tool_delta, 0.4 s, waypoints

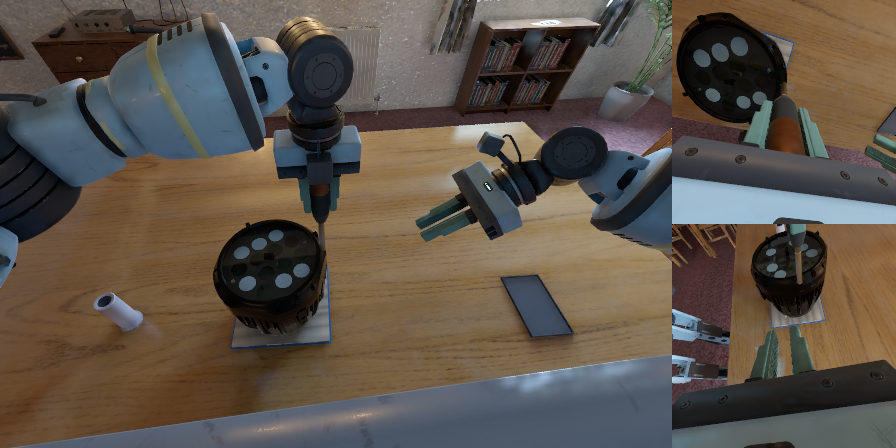R 150 360 304, -80 59 -10, -13 0 99, 16. L -26 325 328, 0 100 0, 99 0 12, 30. Base. Camera 629, 0 75 66, 100 0 0

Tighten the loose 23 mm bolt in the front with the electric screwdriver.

R500500500500498500500 L500498500499501500471 B501499500
